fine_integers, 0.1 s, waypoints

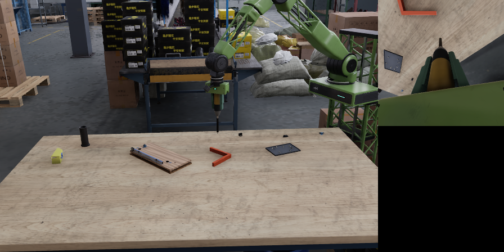R 930 30 203, -2 0 -100, 58 -81 -1, 34. Base. Camera 1853 1658 845, -39 -84 -37, -90 43 -3
92990,3044,20252,-29887,-9550,321,3378,0,0,0

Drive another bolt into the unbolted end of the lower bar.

96134,1535,20993,-30340,-8847,783,2313,11,8,-1
